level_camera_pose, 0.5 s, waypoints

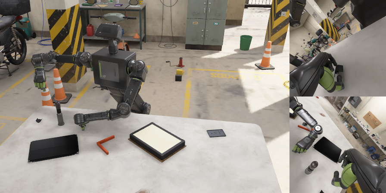R -691 861 1716, 0 100 0, 26 0 -97, 17, tips 17 24 106, 17 70 108, 6 44 74, -10 40 66, -21 39 59. L -458 1140 1688, -8 96 27, 24 28 -93, 20, tips 17 -23 106, 17 -71 108, 7 -43 75, -10 -40 66, -21 -39 60. Base. Camera 1147, 0 47 88, 100 1 0
R327715679500600500526500403017t500500500i500500500m500500500r500500500l500500500 L385785672492596527524528407020t500500500i500500500m500500500r500500500l500500500 B500500500

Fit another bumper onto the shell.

Rl500500499 L385785676493596527524528407013t500495499i501507498m500500496r500500498l500500498
